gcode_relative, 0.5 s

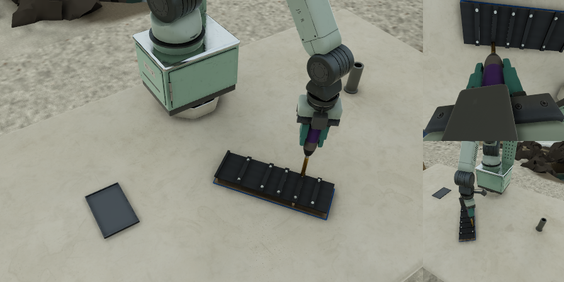R 478 79 174, -1 0 -100, -64 -77 1, 33. Camera 944 -500 898, -59 36 -72, 53 85 -1

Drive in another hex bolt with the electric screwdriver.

G91 G1 X0.4 Y-0.8 Z-5.1 A0.0 B0.0 C0.0 S0.3
